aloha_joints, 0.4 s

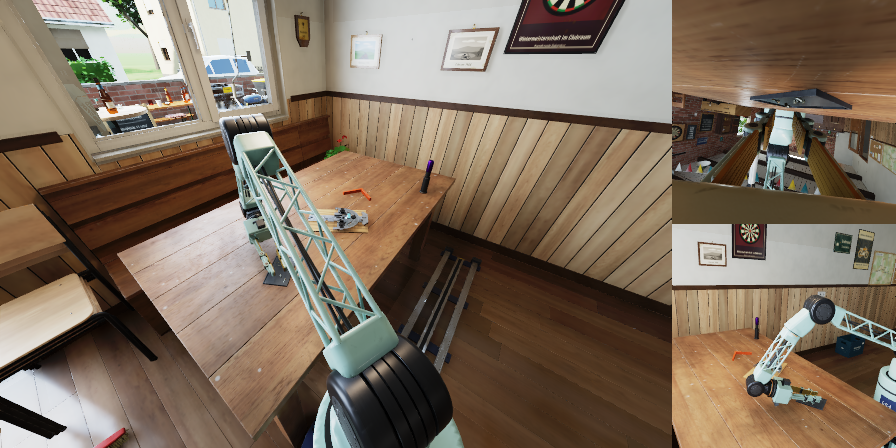R joints 25 65 83 1 105 0, 551 -234 800, -86 41 -29, -43 -90 0, 35. Torso joints 12. Base. Head -56 37. Camera 29 137 1456, 45 -67 -60, -83 -56 0
[0.429, 1.134, 1.453, 0.013, 1.829, 0.007, 0.20, 0.012, 0.000, 0.000, 0.000, -0.981, 0.641]

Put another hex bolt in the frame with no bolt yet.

[0.431, 1.140, 1.459, 0.014, 1.817, 0.007, 0.07, 0.012, 0.000, 0.000, 0.000, -0.980, 0.641]
